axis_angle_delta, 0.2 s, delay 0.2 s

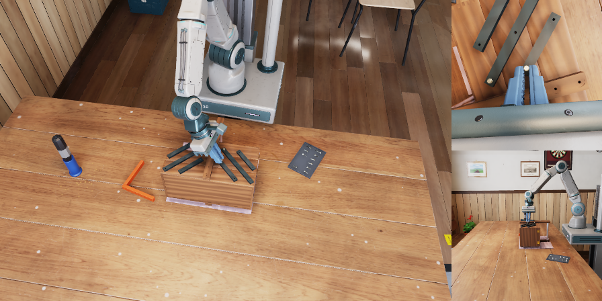R 494 70 962, 5 42 -91, 99 -17 -2, 6. Base. Camera 1179 246 1937, -59 -13 -80, -22 98 0

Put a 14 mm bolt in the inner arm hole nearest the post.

position: 0.1 0.0 -0.2; gripper: 0.0
base: 0.0 0.0 0.0
